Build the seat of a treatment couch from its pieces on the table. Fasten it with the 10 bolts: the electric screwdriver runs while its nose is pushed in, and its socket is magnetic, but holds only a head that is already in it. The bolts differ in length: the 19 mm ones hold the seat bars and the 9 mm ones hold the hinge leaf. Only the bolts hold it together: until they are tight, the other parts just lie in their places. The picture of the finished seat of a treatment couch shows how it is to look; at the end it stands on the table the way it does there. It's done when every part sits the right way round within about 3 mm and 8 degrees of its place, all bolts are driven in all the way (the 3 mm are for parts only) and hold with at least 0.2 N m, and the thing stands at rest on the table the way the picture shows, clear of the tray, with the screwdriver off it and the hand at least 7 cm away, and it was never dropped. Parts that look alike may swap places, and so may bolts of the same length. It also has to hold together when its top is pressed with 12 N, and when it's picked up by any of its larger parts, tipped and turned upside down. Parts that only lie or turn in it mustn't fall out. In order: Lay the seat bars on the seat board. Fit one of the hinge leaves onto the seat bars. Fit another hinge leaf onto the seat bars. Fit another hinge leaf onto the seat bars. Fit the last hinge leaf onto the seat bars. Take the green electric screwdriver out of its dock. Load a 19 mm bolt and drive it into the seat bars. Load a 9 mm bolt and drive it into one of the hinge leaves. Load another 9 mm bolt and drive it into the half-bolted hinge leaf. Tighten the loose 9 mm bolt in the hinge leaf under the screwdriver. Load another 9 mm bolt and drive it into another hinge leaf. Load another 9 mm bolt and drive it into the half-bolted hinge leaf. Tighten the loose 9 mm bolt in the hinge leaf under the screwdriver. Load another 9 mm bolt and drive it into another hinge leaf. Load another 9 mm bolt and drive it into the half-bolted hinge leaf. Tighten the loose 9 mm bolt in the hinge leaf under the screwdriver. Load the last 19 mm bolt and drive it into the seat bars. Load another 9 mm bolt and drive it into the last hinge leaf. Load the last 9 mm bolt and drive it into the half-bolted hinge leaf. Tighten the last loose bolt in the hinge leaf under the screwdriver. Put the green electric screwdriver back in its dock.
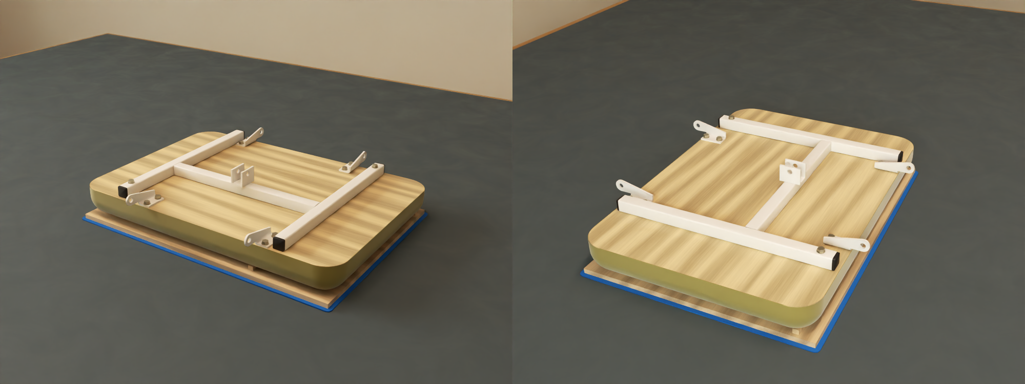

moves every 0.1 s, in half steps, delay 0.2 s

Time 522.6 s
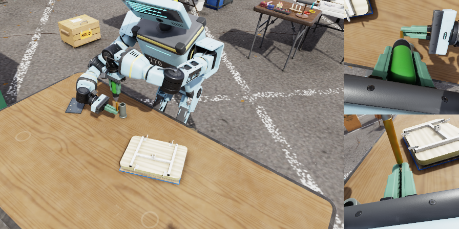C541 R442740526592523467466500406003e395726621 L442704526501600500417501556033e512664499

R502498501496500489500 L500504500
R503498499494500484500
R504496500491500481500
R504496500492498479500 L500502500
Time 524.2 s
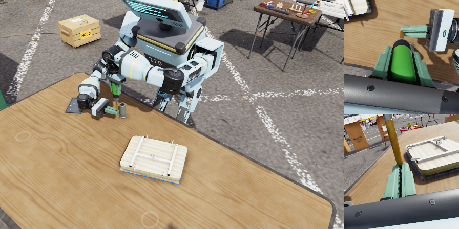C541 R443740526594502466466500406003e402732621 L442706527501600501417500556033e512664499

L501500498
L501500498
hold
hold
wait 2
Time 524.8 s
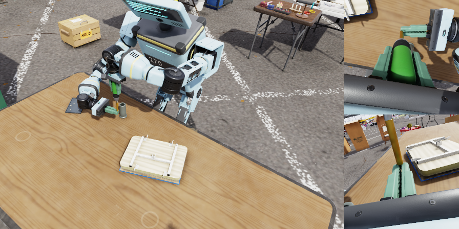C541 R443740526594502466466500406003e402732621 L442705526501600501417500556033e512664499

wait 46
R499498502500500500506
hold
hold
R500500500
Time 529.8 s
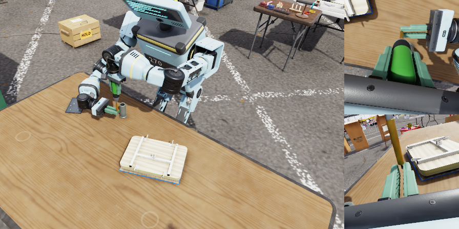C541 R443740526594502466466500406007e401731621 L442705526501600501417500556033e512664499

R497500501 L500498500
R492500503 L500492500
R482500507502500501500 L503484499
R468504517506500505500 L509474495
R453510527512500512500e469474521 L519474491
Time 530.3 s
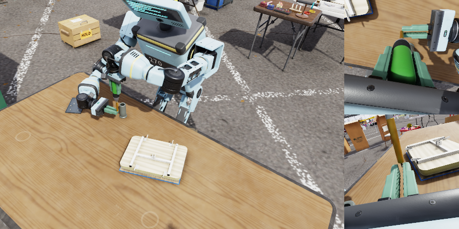C541 R441740527594503466466500406007e401731622 L442704526501600500417501556033e512663499

R440516537520502520500 L535482485
R429522545529504528500 L553496475
R424530553537506534500 L570512466
R417532557541508540500 L580520459e581516462
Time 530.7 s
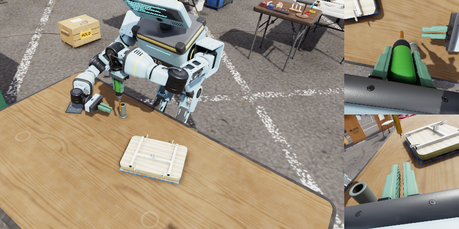C541 R428743535592521466464509407007e392724628 L449701522501600500417500556033e519662495

R416532561542510543500 L583524456
R413526562540512542500 L583524456
R411520561538514543500 L581524455
R408512560537518545500 L579520454e591512482
